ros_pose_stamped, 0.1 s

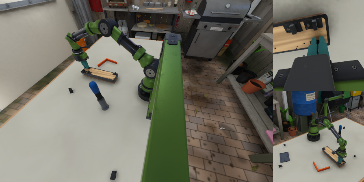R 554 -99 66, 0 -2 -100, 99 -10 0, 7. Camera -3 427 540, 14 -60 -78, -97 -23 0
pose: {position: {x: 0.5537, y: -0.0994, z: 0.0660}, orientation: {x: 0.742, y: 0.670, z: -0.005, w: 0.007}}
gripper: {position: 0.0067}

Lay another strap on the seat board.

pose: {position: {x: 0.5537, y: -0.0995, z: 0.0660}, orientation: {x: 0.741, y: 0.672, z: -0.005, w: 0.007}}
gripper: {position: 0.0206}
